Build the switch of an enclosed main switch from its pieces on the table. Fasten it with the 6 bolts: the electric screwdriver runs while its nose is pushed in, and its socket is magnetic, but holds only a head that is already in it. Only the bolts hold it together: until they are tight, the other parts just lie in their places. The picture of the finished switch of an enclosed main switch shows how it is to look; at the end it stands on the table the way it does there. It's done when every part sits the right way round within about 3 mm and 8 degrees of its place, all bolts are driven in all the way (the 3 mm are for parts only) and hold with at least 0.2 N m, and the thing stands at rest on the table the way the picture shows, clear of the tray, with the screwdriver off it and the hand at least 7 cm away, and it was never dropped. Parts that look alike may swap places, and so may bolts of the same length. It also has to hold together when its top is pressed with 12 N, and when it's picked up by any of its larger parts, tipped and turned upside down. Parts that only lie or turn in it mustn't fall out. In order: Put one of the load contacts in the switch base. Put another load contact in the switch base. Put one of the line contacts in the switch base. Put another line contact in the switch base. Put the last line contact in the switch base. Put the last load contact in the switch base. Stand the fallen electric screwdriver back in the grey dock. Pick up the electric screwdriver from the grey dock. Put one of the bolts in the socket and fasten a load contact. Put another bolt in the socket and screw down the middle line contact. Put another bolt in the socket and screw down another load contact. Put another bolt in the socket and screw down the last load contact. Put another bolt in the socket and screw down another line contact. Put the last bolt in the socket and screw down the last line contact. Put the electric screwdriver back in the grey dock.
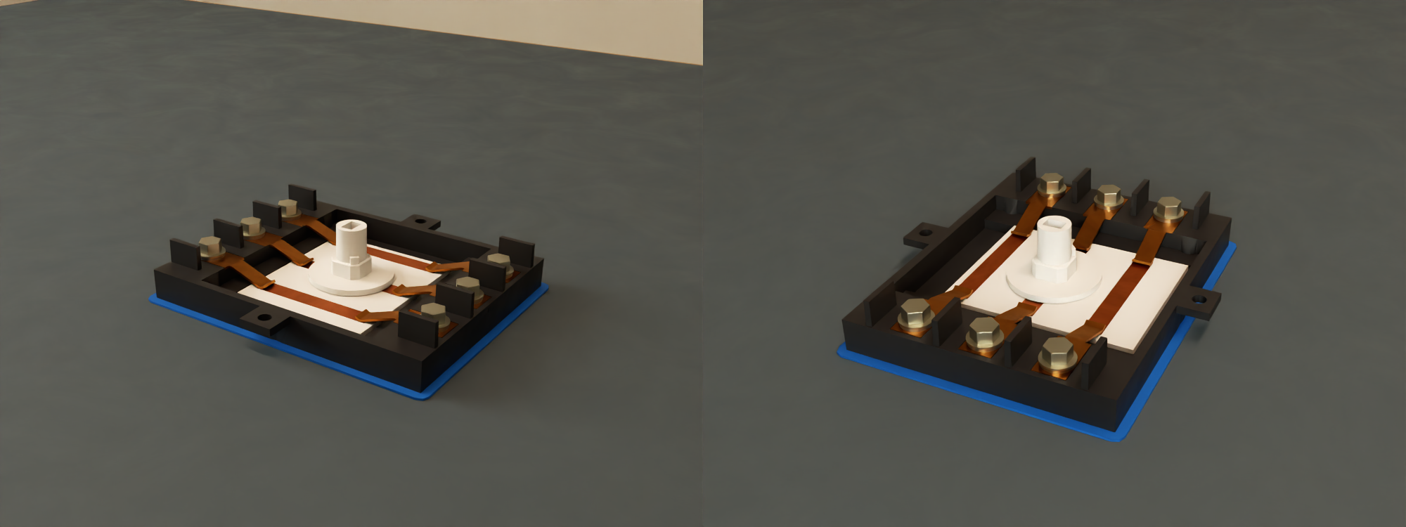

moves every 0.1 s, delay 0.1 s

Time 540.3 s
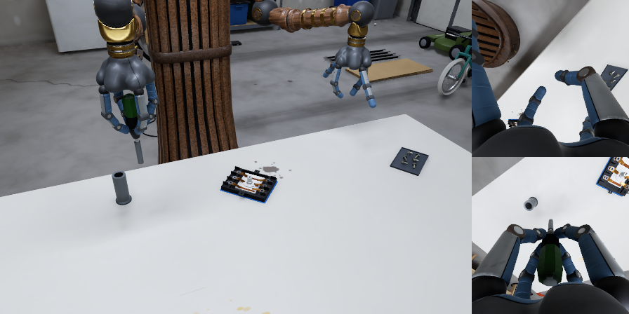C534 R444612453500600500564500423027t500476678i524500678m500523678r477500679e428572550 L613641569500600500593500537033t500526679i646500657m500474679r356500659e542585639

Rt499527483 B544540502
Rt499527483 B542538502
Rt499527483 B537534501
Rt499527483 B531529501
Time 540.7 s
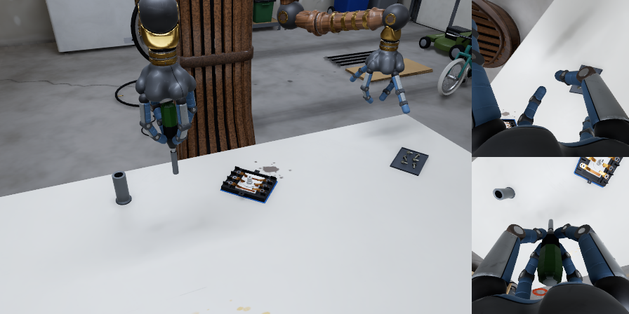C534 R468612442500600500565500424027t500476678i524500678m500523678r477500679e450573539 L637641558500600500593500537033t500526679i646500657m500474679r356500659e564585629

Rt499527483 B525522501
Rt499527483 B517515501
Rt499527483m499462472 B508507501
Rt499527483
